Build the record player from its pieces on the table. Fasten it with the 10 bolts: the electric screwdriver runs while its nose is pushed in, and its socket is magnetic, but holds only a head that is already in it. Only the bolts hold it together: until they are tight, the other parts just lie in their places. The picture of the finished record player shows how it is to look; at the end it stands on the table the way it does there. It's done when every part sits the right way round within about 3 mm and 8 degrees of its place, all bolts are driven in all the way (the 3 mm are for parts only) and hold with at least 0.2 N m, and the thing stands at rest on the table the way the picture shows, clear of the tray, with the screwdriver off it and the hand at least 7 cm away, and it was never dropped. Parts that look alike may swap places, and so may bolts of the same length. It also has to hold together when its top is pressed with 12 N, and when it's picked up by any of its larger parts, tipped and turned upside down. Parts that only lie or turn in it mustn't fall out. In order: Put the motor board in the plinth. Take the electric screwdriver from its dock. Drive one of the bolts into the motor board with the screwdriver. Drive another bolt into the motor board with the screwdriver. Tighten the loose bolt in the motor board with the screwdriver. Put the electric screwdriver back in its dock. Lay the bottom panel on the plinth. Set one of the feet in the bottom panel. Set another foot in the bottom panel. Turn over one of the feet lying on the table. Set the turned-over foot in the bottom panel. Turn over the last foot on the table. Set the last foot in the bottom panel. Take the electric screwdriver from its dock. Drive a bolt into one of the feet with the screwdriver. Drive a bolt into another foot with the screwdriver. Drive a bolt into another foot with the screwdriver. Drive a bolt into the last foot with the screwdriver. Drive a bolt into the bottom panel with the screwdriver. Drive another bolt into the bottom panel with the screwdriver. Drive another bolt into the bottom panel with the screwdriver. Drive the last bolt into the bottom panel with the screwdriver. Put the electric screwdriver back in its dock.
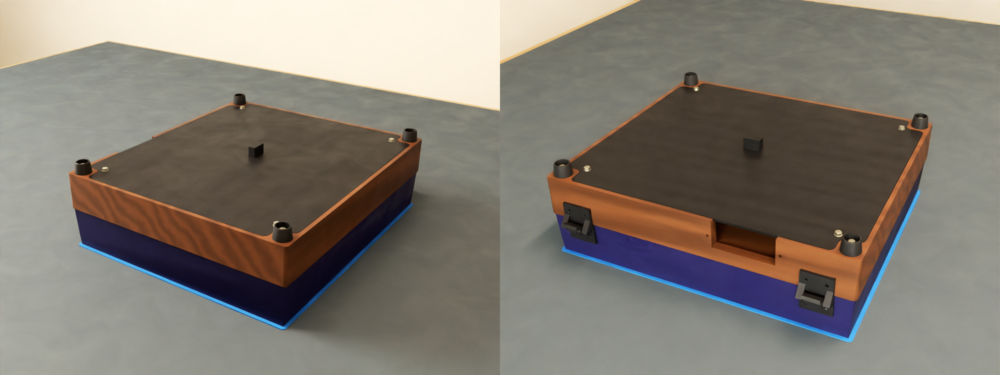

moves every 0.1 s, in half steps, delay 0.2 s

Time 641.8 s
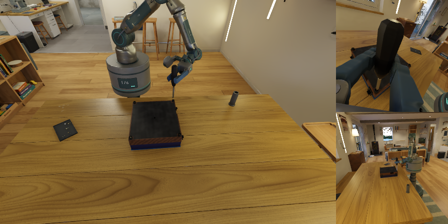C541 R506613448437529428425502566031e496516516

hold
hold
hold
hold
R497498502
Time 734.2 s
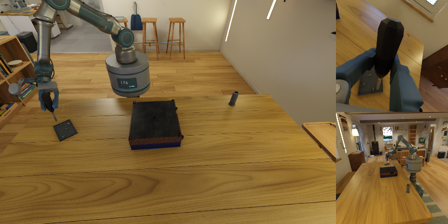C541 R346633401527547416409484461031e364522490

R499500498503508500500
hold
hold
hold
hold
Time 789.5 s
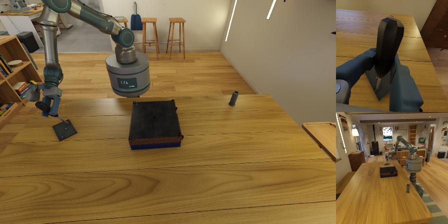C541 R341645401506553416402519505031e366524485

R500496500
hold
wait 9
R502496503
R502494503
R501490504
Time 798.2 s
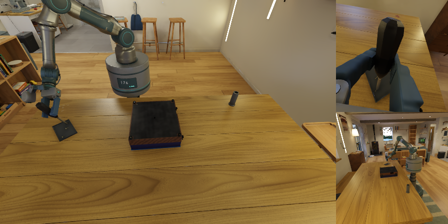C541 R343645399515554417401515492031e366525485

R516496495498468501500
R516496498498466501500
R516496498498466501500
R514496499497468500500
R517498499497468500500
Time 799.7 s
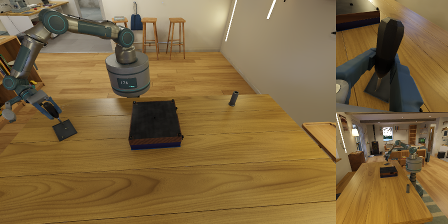C541 R354644399575554462447515416031e357549477

R513496513499468498500
R511498514499468498500
R509498511497474500500
R509498508497482500500
R506496505497490500500
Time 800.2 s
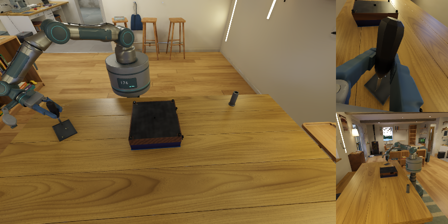C541 R356644402583554484472515405031e358559472

hold
R501496502499500498500
hold
hold
R502498503
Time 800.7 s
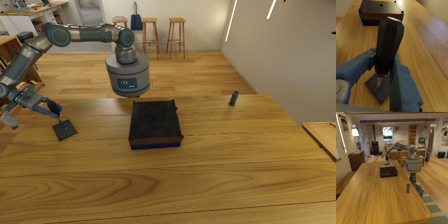C541 R357644402583554488476515404031e358561471

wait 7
R502496503
R503494500
R503492500
R503488500
R501482504497502500500
R496480508493504498500
R491478512489510496500
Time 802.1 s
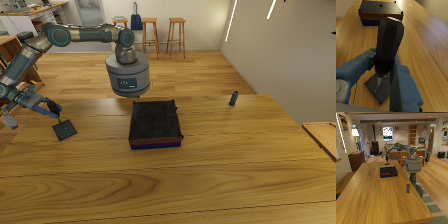C541 R357644402584553487476515404031e358559472

R485476517482514493500
R483468518477520490500
R481468522474524489500
R483470521476528491500
R483472521478530494500
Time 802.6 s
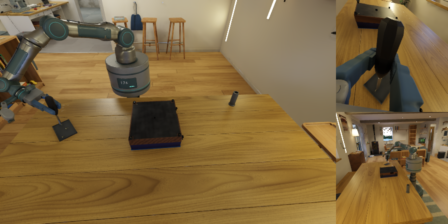C541 R354638405584545469465502407031e354550479

R487476520479532496500
R491478517482532496500
R493482513484534499500
R492484509487536500500
R495486506490536500500
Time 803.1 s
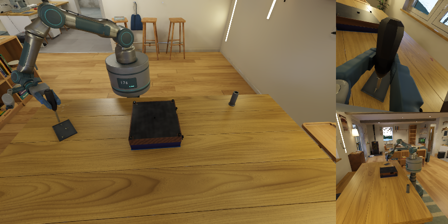C541 R350633409574534442442488419031e352541487

R496488501494536502500
R498490494498538504500
R500492490501538504500
R499496488504538505500
R497498487506538505500
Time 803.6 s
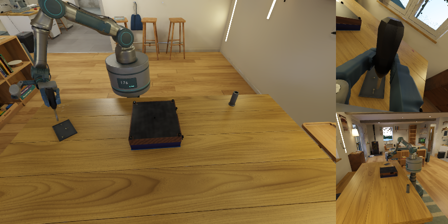C541 R348631409547529417417481447031e356529492

R497500482511536504500
R497502480514536505500
R497504477516534505500
R496504478516530505500
R494504482515524503500
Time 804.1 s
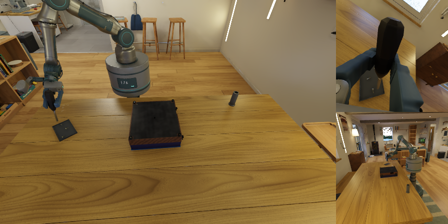C541 R347632404516538409405480475031e366520489

R496502488511516501500
R499500496506508501500
hold
R501496502500502500500
hold
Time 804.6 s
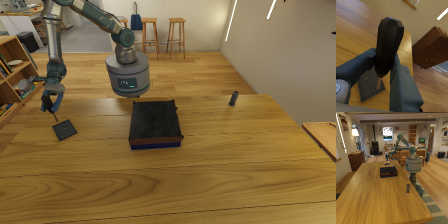C541 R346634400501547412403479488031e372517487

hold
R502494503
hold
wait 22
R504502502502498499500
R506508501503498498500
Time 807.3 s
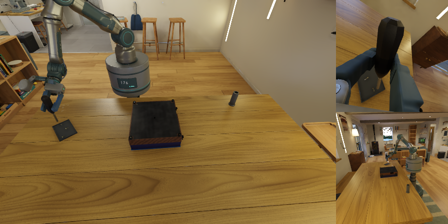C541 R345634400500547412403479489031e372517487

R507518500505496496500
R510522497506494495500
R512524499506494495500
R510520500505496496500
R506512501
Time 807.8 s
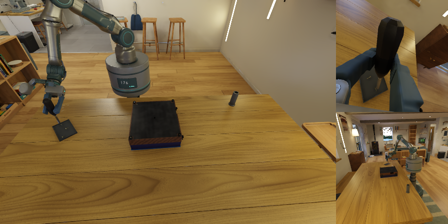C541 R347639399505550414403483485031e371519486

R502506503
R502502503
hold
hold
hold
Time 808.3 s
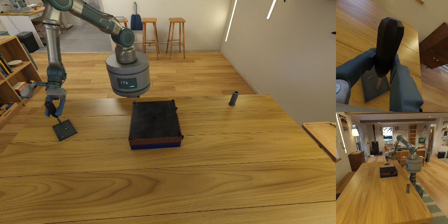C541 R348642399506551414403484483031e370522484

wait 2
R500496503
R500498503
hold
R501498502
R501498502
R501500502
R501500504
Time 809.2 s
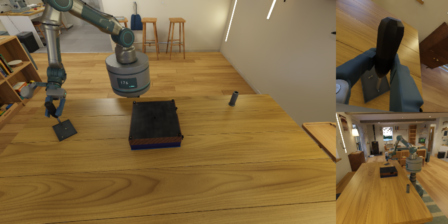C541 R347643399506551414403484483031e369523484

hold
R502496503
hold
hold
hold
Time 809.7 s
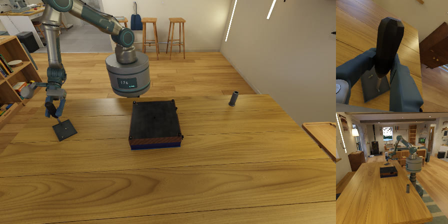C541 R347643399506551414403484483031e369523484

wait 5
R502498503499496498500
R505498504499492498500
R506498505499484498500
R509496506499476498500
R510496507499470498500
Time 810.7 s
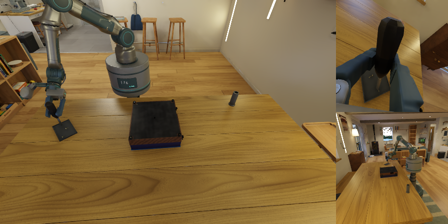C541 R348643399511551415404484478031e368524484

R512498509499468498500
R512498509499466498500
R511498511499466498500
R511496511497466500500
R510496513497466500500
